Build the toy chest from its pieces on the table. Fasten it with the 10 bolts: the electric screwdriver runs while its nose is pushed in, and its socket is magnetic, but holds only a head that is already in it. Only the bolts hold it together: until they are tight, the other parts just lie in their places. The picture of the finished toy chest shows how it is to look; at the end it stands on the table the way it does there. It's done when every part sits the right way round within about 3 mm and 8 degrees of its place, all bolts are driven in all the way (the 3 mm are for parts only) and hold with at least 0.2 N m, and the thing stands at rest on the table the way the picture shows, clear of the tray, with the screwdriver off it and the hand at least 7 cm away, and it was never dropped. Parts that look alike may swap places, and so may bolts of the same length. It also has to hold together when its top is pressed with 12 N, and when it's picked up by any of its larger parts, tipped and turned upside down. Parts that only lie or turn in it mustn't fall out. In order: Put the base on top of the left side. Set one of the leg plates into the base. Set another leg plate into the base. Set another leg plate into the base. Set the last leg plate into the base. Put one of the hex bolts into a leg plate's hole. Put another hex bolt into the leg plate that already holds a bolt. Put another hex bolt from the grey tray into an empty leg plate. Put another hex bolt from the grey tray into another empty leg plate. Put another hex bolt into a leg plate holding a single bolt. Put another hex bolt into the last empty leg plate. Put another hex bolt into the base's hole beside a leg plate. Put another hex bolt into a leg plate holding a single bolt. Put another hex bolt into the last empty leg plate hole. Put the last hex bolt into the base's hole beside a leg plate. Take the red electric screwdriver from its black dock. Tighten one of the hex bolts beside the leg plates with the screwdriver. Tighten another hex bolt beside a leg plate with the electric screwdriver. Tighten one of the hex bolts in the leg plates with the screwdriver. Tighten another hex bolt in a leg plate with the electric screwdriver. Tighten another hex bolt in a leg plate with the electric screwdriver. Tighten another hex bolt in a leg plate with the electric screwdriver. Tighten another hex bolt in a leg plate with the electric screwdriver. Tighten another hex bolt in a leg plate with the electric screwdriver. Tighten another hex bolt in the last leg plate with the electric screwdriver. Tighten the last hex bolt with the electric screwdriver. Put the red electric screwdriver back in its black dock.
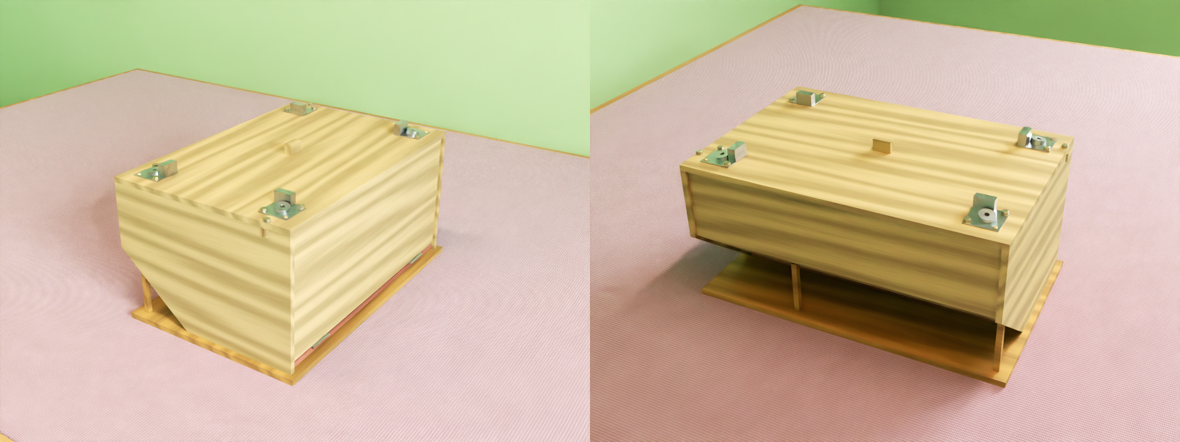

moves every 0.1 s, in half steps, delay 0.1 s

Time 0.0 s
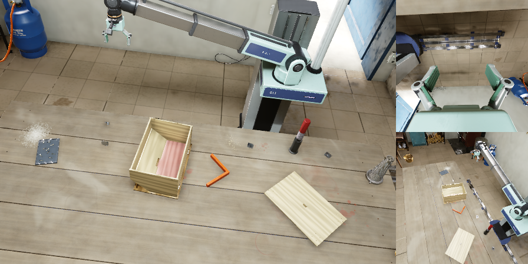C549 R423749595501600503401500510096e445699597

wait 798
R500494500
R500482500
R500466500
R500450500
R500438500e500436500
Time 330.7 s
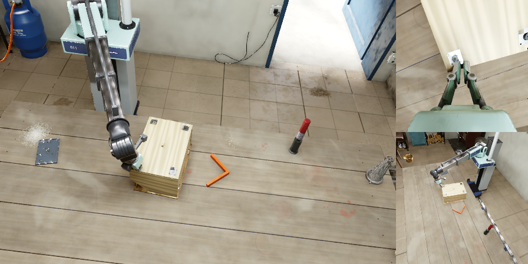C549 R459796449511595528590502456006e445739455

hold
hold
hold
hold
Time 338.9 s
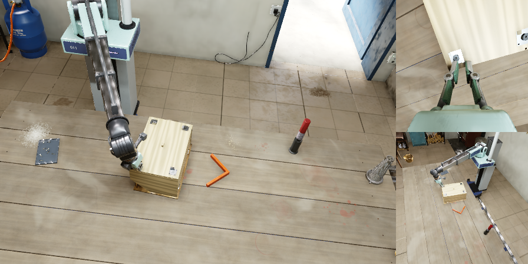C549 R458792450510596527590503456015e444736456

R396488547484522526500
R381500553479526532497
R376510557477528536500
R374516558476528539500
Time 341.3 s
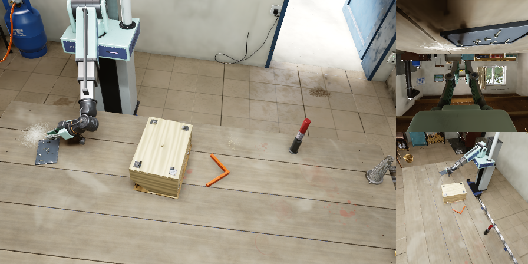C549 R347823508412546505494500400012e395782526

R491540504
R496528501
R500518500
R500512500
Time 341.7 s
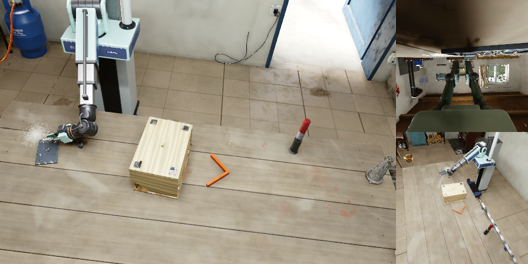C549 R345829509411545506493499400012e394790526

R500508500
hold
hold
hold
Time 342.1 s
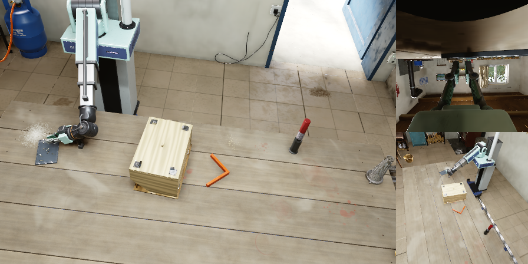C549 R345831509411545506493499400012e394792526

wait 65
R500502500
R500506500497500500500
R501510502
R501510502
R501510502
R500508500
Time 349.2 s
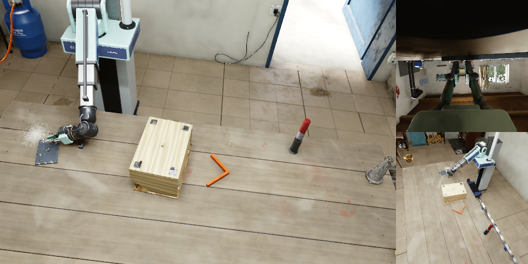C549 R346832509411545506493498400012e394793526

R500506500
R500504500
R500504500500500500488
hold
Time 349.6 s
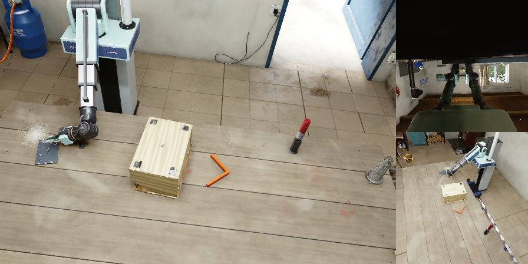C549 R346833509411545506493498400012e394794526

hold
hold
hold
hold
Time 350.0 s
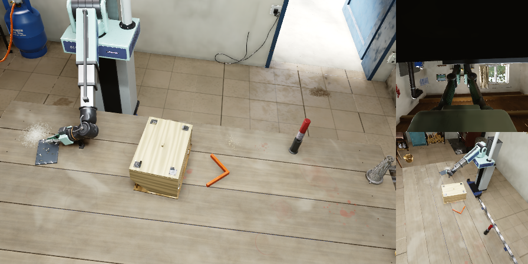C549 R346833509411545506493498400006e394794526

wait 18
R500500500
R502486499
R504464499499502498500
R524436503493510493500
R549418510486518483500
R580414516478526476500
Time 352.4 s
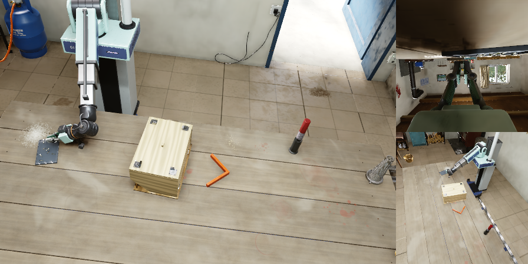C549 R347828509412546507491497400006e394789526

R603418520472530471500
R614428519470534468500
R619436516470536468500
R623444513470538465500
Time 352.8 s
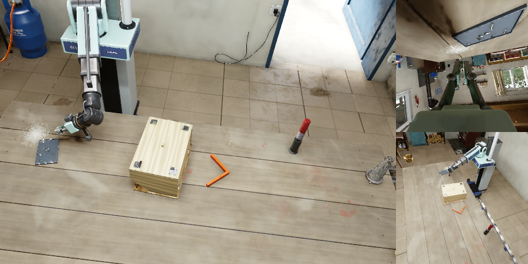C549 R362814511421561512474485405006e402770527

R627448513470538465500
R629452516470536465500
R632456519468536466500
R633460521468536466500
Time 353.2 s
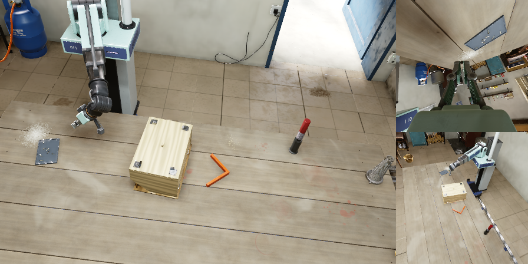C549 R387805514440579514448475418006e414751529

R634462519468538466500
R634466519470536465500
R636468518470536465500
R635468517470536465500
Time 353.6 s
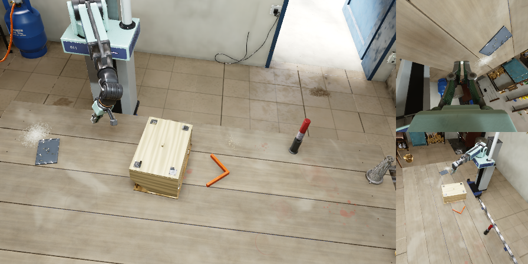C549 R407799516456589510430473434006e421743534

R636468516470536465500
R636470516469538463500
R636474516467538464500
R636476516467536464500
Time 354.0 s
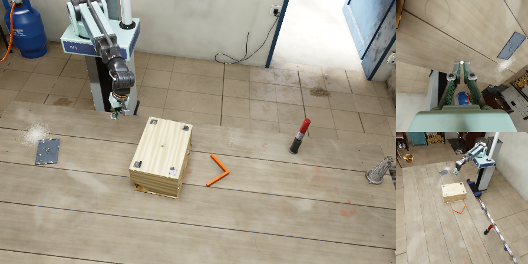C549 R433793518478598498412479458006e433734544

R635480514468536466500
R637484513470536465500
R635488514470536465500
R626496515473530470500
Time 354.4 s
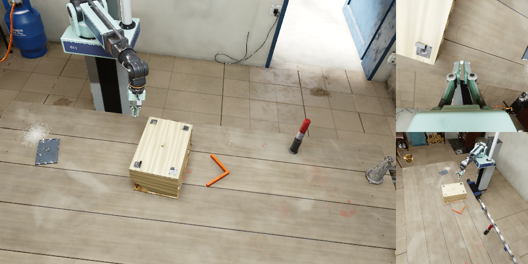C549 R456789520495598482402491480006e444732553

R611502514479522478500
R580512509488512487500
R552520504
R527524503
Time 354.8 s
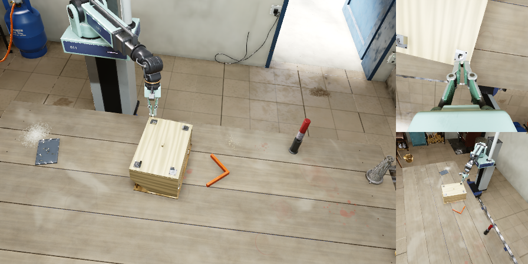C549 R474789522503596471400501493006e454734558

R511522502
R503516500
R500512500
hold
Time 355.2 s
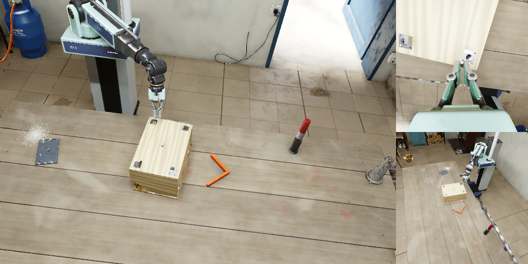C549 R476793522504596471400502493006e455736558

hold
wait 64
R498502501
R498506501
R497508500
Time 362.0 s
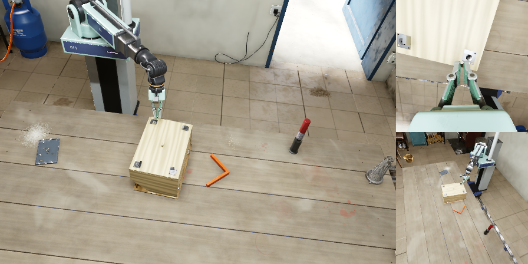C549 R476793522504596471400502493006e455737558

hold
R497504500
hold
hold
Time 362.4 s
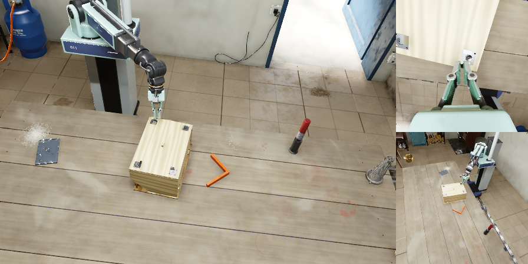C549 R476795522504596471400502493006e455738558

hold
R500502500
hold
R500504500
R500506500
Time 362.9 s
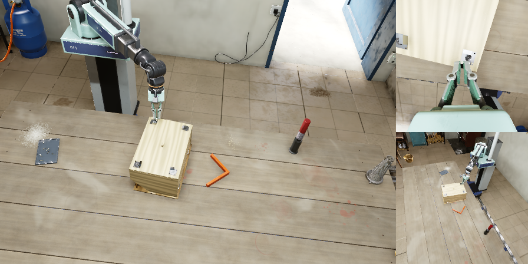C549 R476795522504596471400502493006e455738558

R500506500
hold
hold
hold
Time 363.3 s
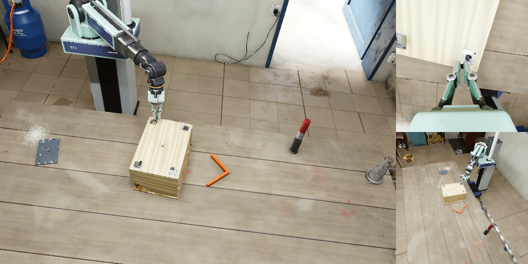C549 R476796522504596471400502493006e455739558

hold
hold
hold
hold
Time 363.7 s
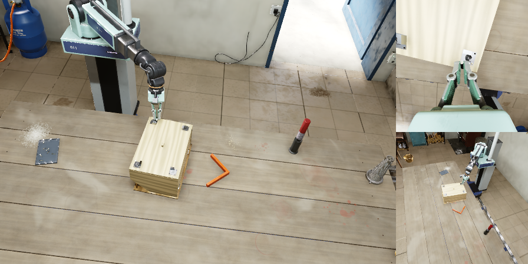C549 R476796522504596471400502493006e455739558

hold
hold
hold
hold
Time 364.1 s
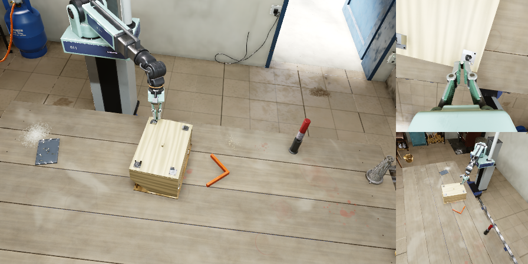C549 R476796522504596471400502493006e455739558

hold
hold
hold
hold
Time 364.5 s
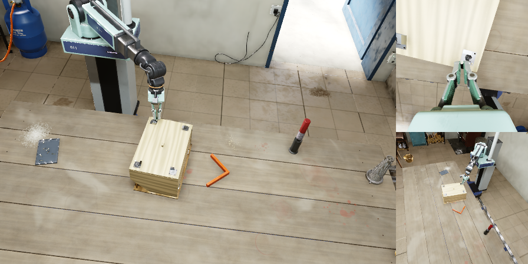C549 R476796522504596471400502493006e455739558

hold
hold
hold
hold
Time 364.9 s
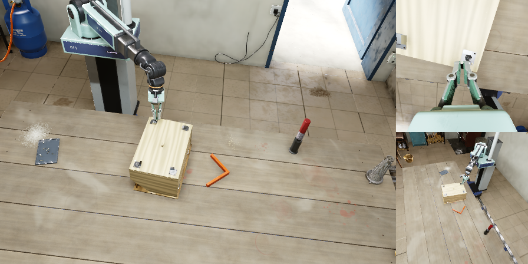C549 R476796522504596471400502493006e455739558

hold
hold
hold
hold
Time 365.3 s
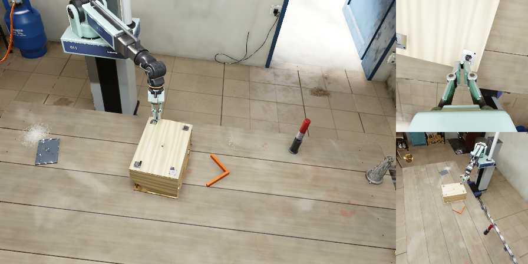C549 R476796522504596471400502493006e455739558

hold
hold
hold
hold
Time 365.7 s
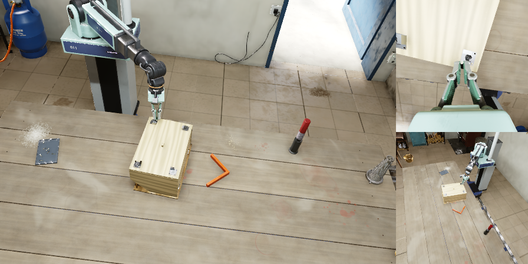C549 R476796522504596471400502493006e455739558

hold
hold
hold
hold
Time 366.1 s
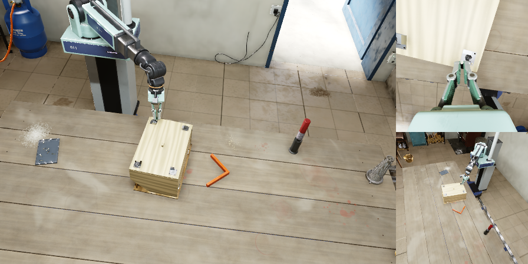C549 R476796522504596471400502493006e455739558

hold
hold
hold
hold
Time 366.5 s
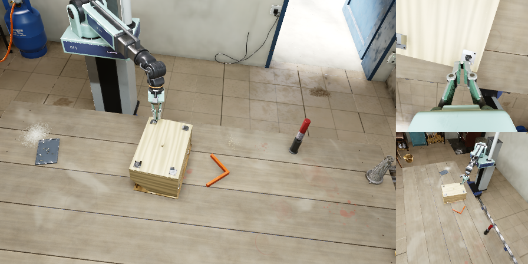C549 R476796522504596471400502493006e455739558

hold
hold
hold
hold
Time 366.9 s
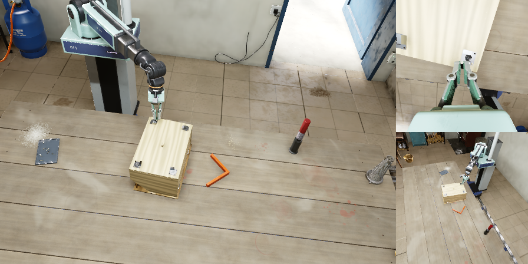C549 R476796522504596471400502493006e455739558

hold
hold
hold
hold
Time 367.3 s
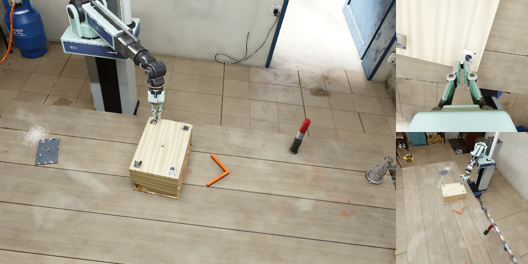C549 R476796522504596471400502493006e455739558

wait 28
R500500500499500498514
R500500500499500498508
hold
hold
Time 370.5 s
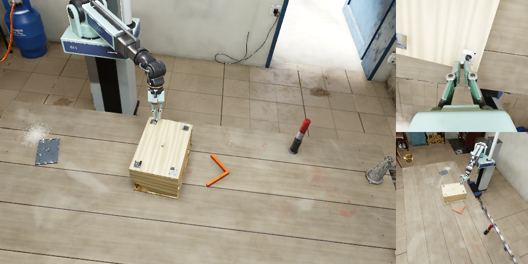C549 R476796522505595471400503493018e454739559

R500502500
hold
hold
R497488500
